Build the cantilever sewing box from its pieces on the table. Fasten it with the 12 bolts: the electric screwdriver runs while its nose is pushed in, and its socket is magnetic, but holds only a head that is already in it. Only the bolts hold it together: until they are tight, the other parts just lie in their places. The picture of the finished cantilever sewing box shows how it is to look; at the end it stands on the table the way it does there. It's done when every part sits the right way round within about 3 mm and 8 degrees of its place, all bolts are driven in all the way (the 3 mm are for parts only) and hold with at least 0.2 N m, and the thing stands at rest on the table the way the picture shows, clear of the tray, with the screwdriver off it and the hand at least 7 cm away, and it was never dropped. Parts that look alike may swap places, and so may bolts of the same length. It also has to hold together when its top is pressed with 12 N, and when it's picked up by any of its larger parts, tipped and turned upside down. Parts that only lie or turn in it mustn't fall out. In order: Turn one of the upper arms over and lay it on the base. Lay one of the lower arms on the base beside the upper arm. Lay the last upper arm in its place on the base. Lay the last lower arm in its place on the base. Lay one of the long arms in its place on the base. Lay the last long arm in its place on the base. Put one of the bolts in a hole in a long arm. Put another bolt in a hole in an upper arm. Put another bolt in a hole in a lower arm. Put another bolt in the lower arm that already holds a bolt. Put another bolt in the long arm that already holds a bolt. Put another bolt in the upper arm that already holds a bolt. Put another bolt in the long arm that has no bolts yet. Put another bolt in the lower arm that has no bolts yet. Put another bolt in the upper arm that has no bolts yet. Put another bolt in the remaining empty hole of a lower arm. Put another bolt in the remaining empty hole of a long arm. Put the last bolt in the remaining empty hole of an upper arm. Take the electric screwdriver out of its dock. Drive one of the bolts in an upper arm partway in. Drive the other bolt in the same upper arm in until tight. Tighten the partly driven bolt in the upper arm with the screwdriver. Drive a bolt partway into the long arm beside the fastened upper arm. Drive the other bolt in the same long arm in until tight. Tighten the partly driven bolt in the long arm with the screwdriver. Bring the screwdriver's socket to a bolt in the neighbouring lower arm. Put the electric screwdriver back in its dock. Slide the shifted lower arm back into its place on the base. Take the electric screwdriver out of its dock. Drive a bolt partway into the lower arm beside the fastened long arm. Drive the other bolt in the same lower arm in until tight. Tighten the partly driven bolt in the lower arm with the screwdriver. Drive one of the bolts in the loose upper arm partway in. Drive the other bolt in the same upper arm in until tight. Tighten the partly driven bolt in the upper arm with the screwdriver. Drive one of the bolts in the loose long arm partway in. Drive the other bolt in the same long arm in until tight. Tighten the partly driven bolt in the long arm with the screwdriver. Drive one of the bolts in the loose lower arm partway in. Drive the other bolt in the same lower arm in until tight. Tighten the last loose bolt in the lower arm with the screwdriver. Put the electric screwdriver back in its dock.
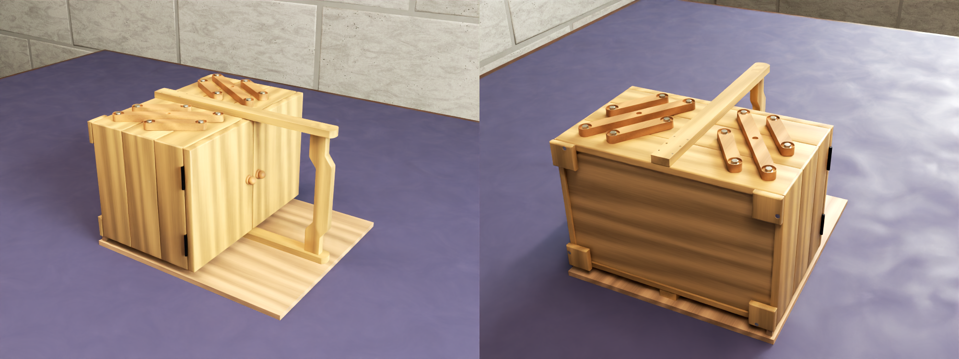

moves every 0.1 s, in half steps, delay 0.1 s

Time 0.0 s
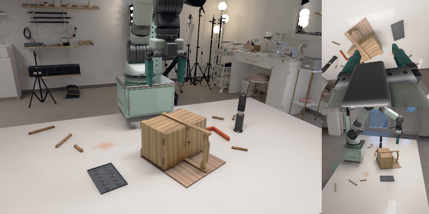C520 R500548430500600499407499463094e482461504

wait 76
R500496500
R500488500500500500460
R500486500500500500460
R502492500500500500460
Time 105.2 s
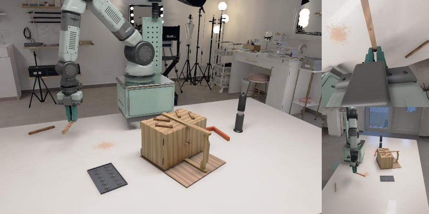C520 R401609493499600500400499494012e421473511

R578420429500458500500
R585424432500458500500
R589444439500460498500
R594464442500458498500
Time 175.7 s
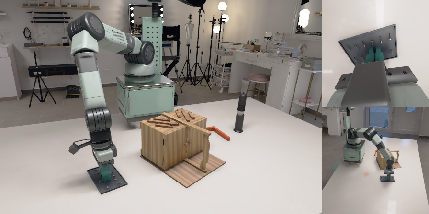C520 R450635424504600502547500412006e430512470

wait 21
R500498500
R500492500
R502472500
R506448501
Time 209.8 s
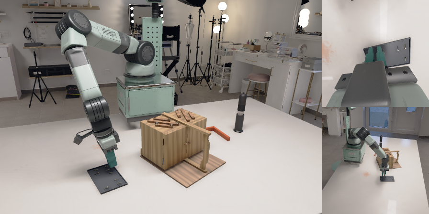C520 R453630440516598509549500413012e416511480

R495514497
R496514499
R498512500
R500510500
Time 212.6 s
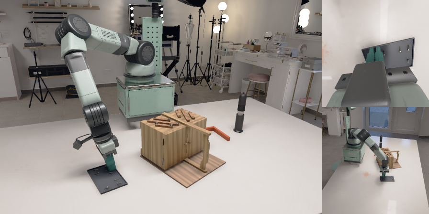C520 R452634439516598509550500413006e415514479

R504456499
R513434495502500498500
R532422487503502495500
R555416481506506490500
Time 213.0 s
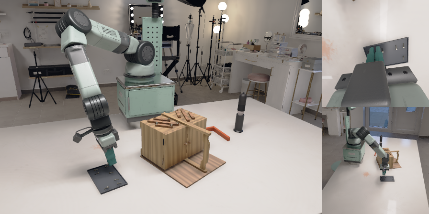C520 R453626439516598509550500413006e416509482

R580412484509508486500e513474503
R591412494509508484500
R592414510509508484500
R592414527509508484500
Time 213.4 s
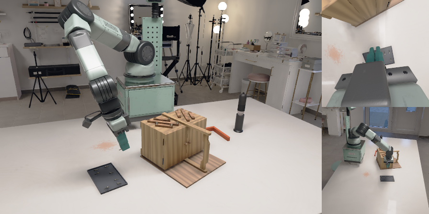C520 R468608436525596513545500411006e419501483

R590414543509508484500
R585424559509508484500
R578442575508510482500
R569462587506508482500
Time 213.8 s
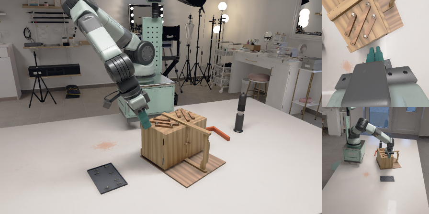C520 R488590445537592516540500408006e422491487

R554480593507508484500e481482533
R537492584505506487500
R521500559504504491500
R509502529
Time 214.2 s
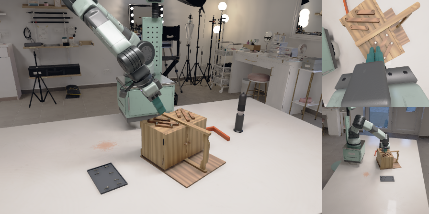C520 R500585463548586518534500406006e420486494

hold
R500500502
hold
hold
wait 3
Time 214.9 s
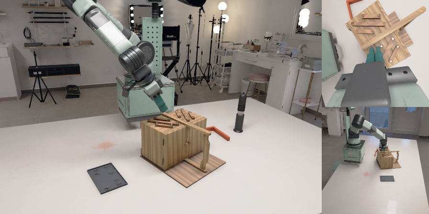C520 R501585467549585518534500406006e419486495

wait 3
R500500500502500498500
R498498498503500493500
R491498496504500483500
R482498492511500465500
R473500490517500449500
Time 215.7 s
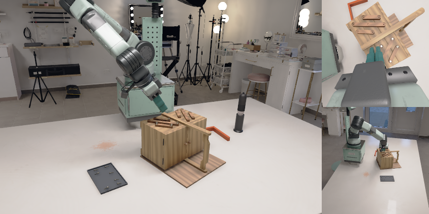C520 R500585467554582520534500406006e414490496

R466502487521500438500
R464504486522500436500
R462508486524500433500
R464510487522500436500
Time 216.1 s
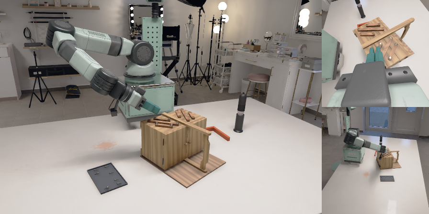C520 R493585464582549529534499406006e393524501

R469510489519500438500
R480508492515498449500
R489506496511498467500
R496504499507500484500
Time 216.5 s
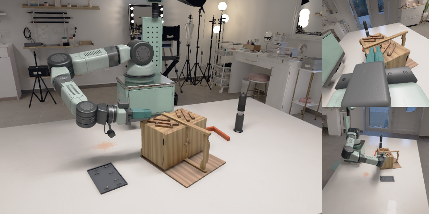C520 R487587462594506534534498406006e390556506

R498504500
R500504500
hold
hold
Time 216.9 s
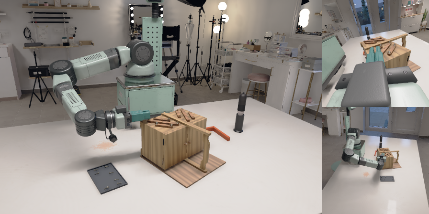C520 R487588462594498534534498406006e390561507

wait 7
R500502498
R502504498
R502506500
R500506500
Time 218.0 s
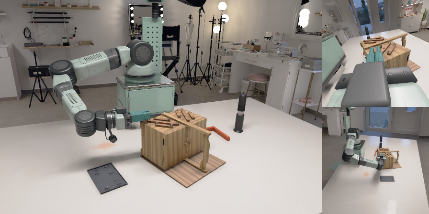C520 R487588461594498534534499406006e391561506

R500506500
R500500500500500500500
hold
hold
hold
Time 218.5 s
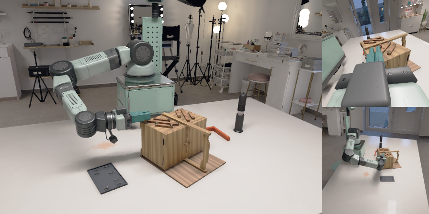C520 R487588461594498534534498406006e391561506

hold
hold
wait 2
R498498500
R498496500
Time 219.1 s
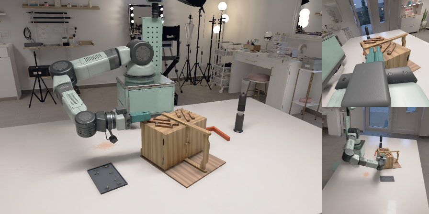C520 R487588461594498534534498406006e391561506

hold
R500500500
R500504500
R500506500
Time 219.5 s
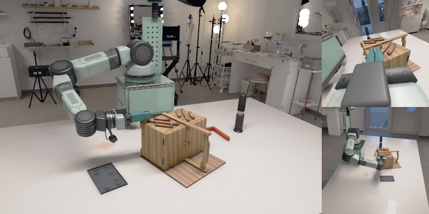C520 R487588462594498534534498406006e391561507

hold
R500506502
hold
R500500500
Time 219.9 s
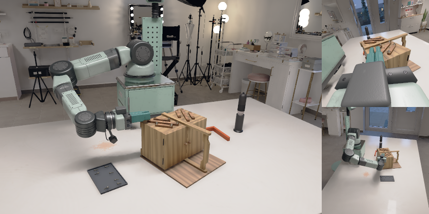C520 R486588462594497534534498406006e391561507

hold
hold
hold
hold
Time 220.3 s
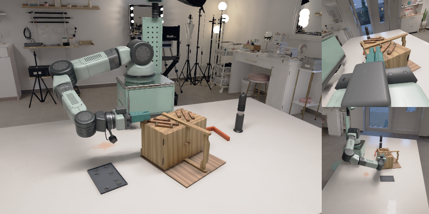C520 R486588462594498534534498406006e391561506

hold
hold
R502498500
hold
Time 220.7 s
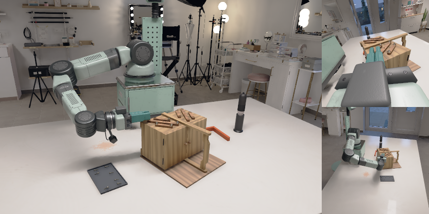C520 R487588462594498534534498406006e391561506

R502498500
hold
R500502500
R500504500
R500504500
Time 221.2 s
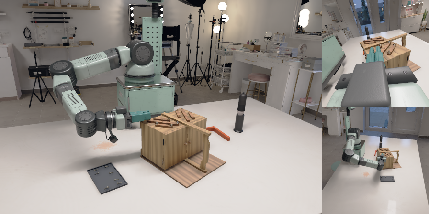C520 R487588461594498534534498406006e391561506

R500504500
R500506500
R500508500
R500500500
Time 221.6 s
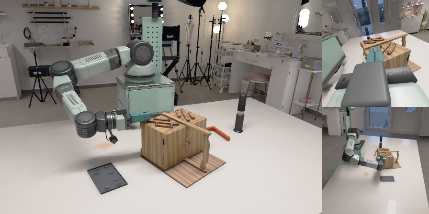C520 R487588461594497534534498406006e391562506

hold
hold
hold
hold
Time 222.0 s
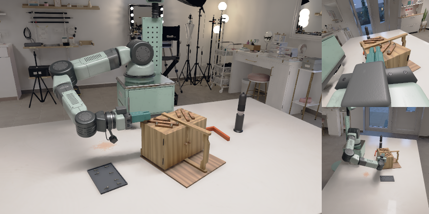C520 R487588461594498534534498406006e391561506

hold
hold
R498498502
R498496502
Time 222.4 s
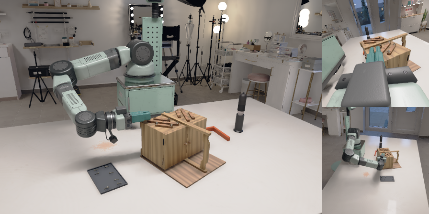C520 R487588461594498534534498406006e391561506

R500498500
R500502498
R500504500
R500506500
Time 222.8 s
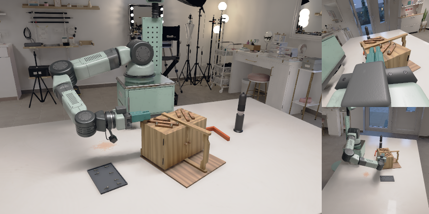C520 R487588462594498534534498406006e391561506

hold
R500504500
R500504500
R500504500
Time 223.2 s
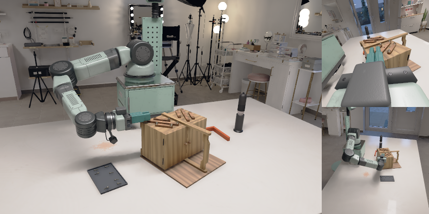C520 R487589462594498534534498406006e391561506

hold
R500502500
hold
hold
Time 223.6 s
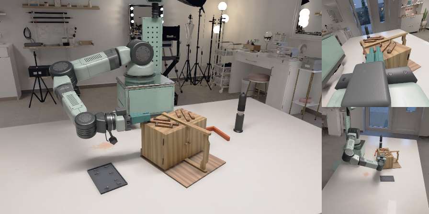C520 R487590462594498534534498406006e391562506

hold
hold
hold
hold
hold
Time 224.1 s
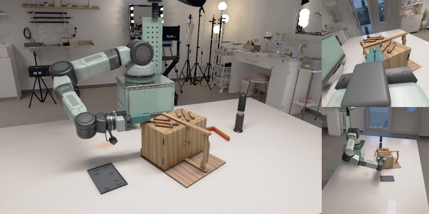C520 R487590462594498534534498406006e391562506

hold
R500500502
hold
hold
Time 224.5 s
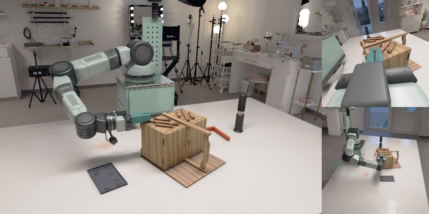C520 R487590462594498534534498406006e391562506

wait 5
R500500500500500500514
R500500500500500500508
hold
hold
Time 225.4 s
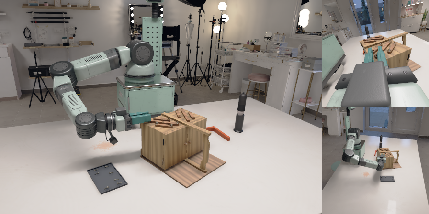C520 R487590462594498534534498406020e391562507

hold
hold
R500496500
R500490500
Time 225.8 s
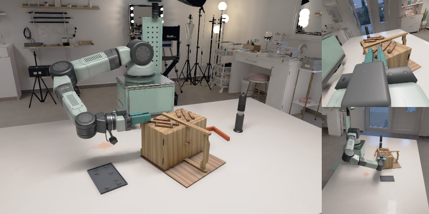C520 R487590462594498534534498406014e391562507

R500480500
R498466498498500502500
R495464495496498509500
R487480487492496520500
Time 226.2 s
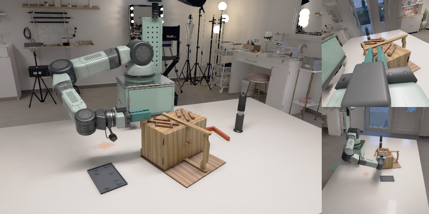C520 R487585462594498534534498406014e390559507

R476500477487494534500
R464510469484492547500
R457518463478490556503
R450528462474488559500
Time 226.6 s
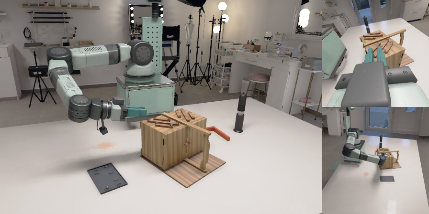C520 R482584457590523537538499408014e390543502

R449542462474488557500
R444560461474490557495
R440576460472490558500
R436584461469488556500
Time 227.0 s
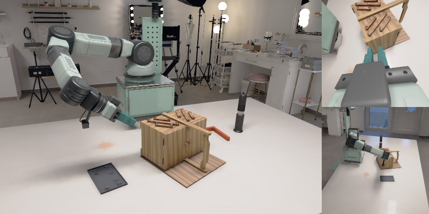C520 R470593449568565535546499411017e397523496

R432584462468488556500e534458476
R432582464467490555500
R431580464467490555500
R436576469470490548500
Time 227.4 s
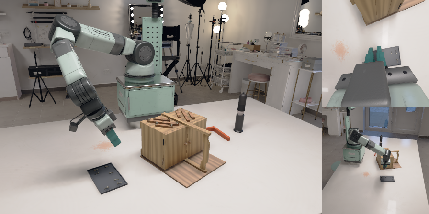C520 R456610440533592521554500416012e404514490

R447574475474492539500
R468568485483494524500
R484554493490498512500e516518478
R494538499
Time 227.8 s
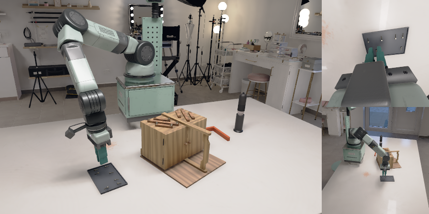C520 R445625435506600505559500419012e412511483

R500518502498500502500
hold
hold
hold
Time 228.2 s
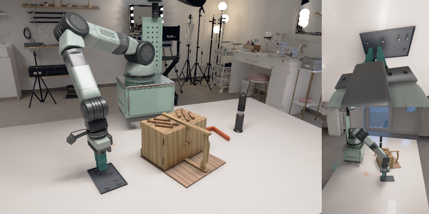C520 R444631435503600503559500419012e413513482

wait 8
R498504498
R497510497500502500500
R495514497
R495514497
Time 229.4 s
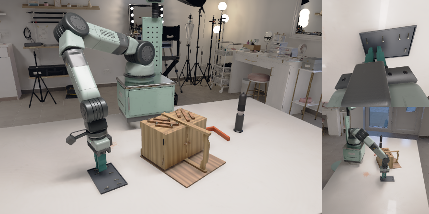C520 R444631434503600503559501419012e413514481

R497512497
R500510498
R500508500
R500506500
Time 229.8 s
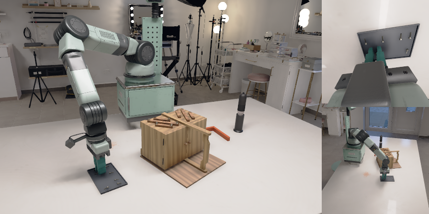C520 R443634434503600503558500419012e413516480

R500504500
R500504500
hold
R500502500500500500488
hold
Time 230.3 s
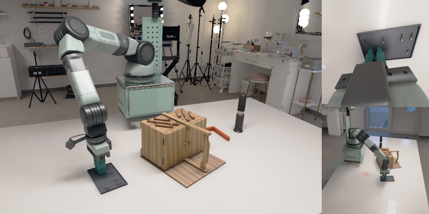C520 R443635434503600503558500419012e413516480

hold
hold
hold
hold
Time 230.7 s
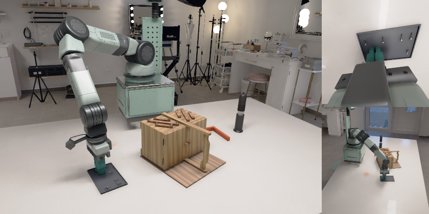C520 R443635434503600502558500419006e413517480

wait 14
R500496500
R500484502
R502460502
R511440502500502500500e498458519
R532426505500508500500
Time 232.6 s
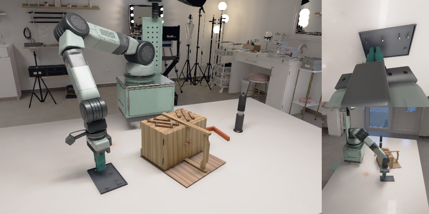C520 R444629434503600502558500419006e413513481

R556422512500516500500
R582418520502522500500
R599418529502526498500
R603420538501526496500e550430513
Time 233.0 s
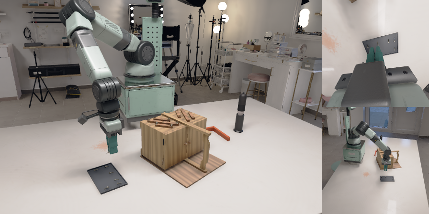C520 R457612437503600502547500412006e419499484

R602418545505528493500
R599418550509528484500
R598420552508524474500
R592432555509518467500e480478537
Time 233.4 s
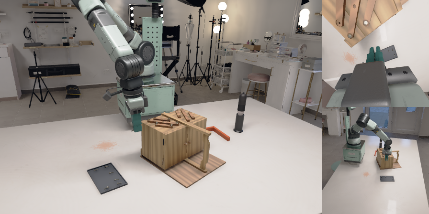C520 R479595447512599503529500404006e429485488

R589444560511512465500
R584466563509506465500
R578484565509502465500
R567492563507500466500
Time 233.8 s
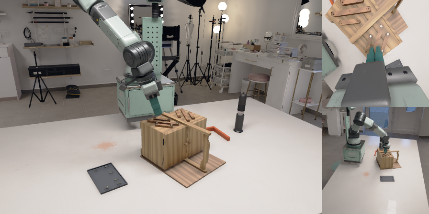C520 R497585460535593508521500402006e425481495

R553496552506500470500
R532498532504500481500
R516500515502500491500
R506500507501500496500
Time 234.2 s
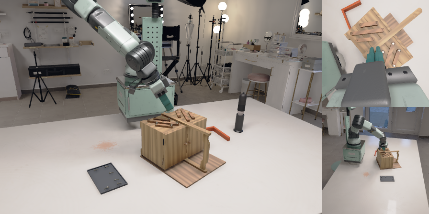C520 R507585470550586511521500402006e419486495

R502500502
hold
hold
hold
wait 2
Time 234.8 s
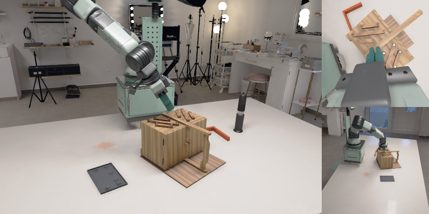C520 R507585470552585511521500402006e418487495

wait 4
R496498499501500496500
R489500498503500485500
R476502495505500468500
R465504491508498453500
R457506489509498441500e376686559
